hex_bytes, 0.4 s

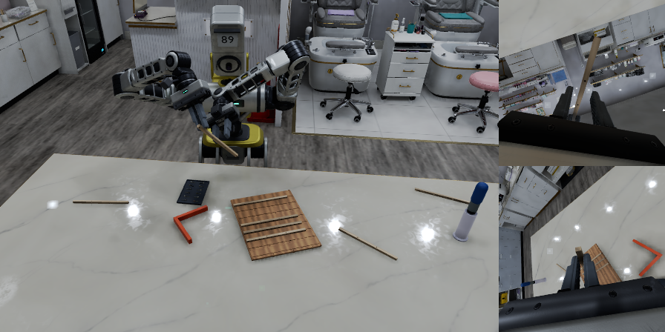R -136 533 987, 36 70 -61, -85 52 9, 9. L -87 606 1049, 2 20 -98, 85 -52 -9, 32. Base. Camera 940, 0 57 82, 100 0 0

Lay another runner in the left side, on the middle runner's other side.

800800800800800800FFF80780C8DA800800800FF4800800800
